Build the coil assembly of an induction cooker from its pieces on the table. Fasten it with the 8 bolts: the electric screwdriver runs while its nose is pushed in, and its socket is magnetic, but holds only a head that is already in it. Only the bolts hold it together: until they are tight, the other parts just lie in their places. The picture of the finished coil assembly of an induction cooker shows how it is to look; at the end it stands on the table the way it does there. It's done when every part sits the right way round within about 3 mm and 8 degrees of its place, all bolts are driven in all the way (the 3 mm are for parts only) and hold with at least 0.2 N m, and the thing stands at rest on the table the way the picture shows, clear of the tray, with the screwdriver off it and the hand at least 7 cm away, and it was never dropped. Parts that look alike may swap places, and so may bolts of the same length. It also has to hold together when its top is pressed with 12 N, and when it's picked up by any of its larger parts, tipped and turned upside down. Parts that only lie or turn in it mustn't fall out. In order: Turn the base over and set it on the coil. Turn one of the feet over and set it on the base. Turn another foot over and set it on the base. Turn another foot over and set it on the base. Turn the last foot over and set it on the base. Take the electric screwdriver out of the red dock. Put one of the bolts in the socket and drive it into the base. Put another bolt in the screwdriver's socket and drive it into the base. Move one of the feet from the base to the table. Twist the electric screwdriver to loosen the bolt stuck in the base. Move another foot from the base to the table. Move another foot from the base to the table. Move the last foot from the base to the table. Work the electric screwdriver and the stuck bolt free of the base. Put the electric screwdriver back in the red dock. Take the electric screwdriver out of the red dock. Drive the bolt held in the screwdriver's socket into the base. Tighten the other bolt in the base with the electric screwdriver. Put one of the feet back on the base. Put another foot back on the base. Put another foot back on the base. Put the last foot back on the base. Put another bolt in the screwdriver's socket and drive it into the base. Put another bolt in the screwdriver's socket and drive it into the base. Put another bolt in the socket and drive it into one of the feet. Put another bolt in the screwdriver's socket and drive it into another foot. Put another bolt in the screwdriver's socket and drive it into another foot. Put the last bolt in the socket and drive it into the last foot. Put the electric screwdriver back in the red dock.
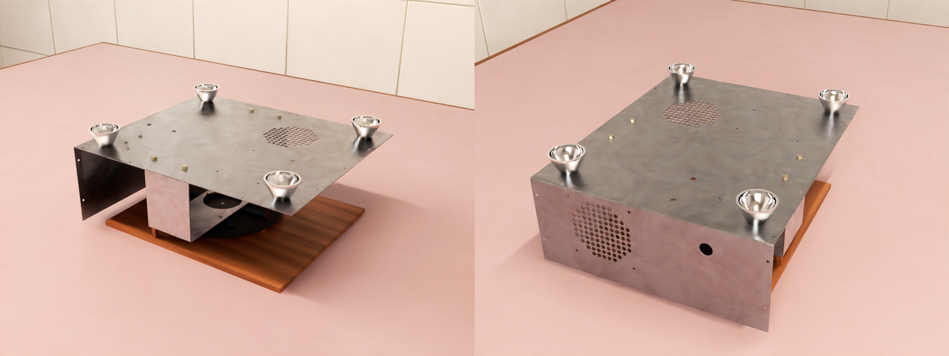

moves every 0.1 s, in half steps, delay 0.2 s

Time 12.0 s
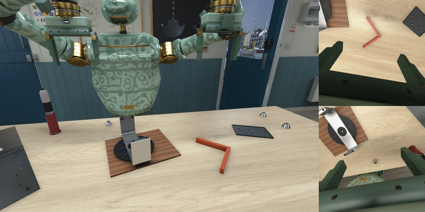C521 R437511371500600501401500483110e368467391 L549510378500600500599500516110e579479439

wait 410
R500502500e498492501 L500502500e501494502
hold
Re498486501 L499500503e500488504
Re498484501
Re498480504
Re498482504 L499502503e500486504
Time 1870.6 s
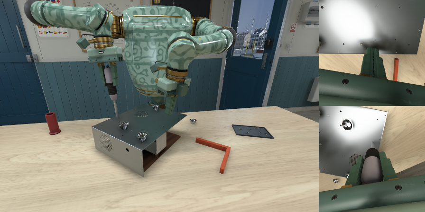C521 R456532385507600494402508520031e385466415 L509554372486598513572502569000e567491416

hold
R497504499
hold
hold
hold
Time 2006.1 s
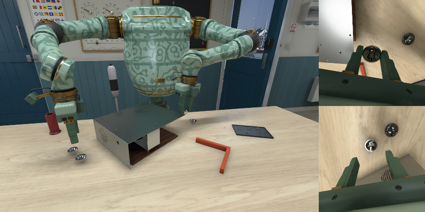C521 R433567354500600501456499590054e395484409 L529567405492600501580506559035e600494429

hold
hold
hold
hold
hold
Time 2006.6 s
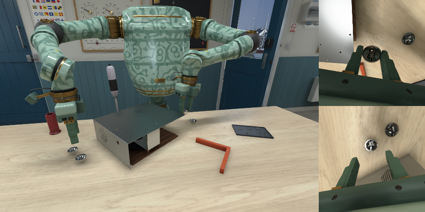C521 R432568354500600501456499590054e395484409 L529567405492600501580506559035e600494429

hold
hold
hold
hold
hold
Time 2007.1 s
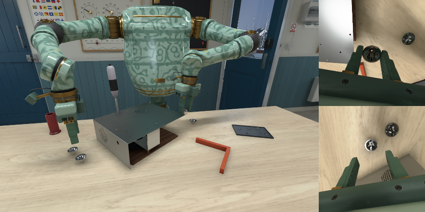C521 R432568354500600501456499590054e395484409 L529567405492600501580506559035e600494429

hold
hold
hold
hold
hold
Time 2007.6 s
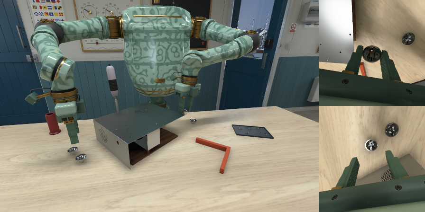C521 R432568354500600501456499590054e395484409 L529567405492600501580506559035e600494429

hold
hold
hold
hold
hold
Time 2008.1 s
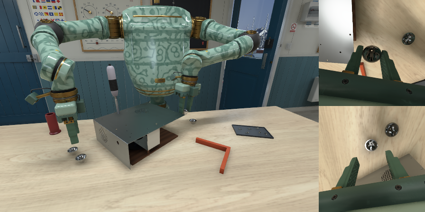C521 R432568354500600501456499590054e395484409 L529567405492600501580506559035e600494429

hold
hold
hold
hold
hold
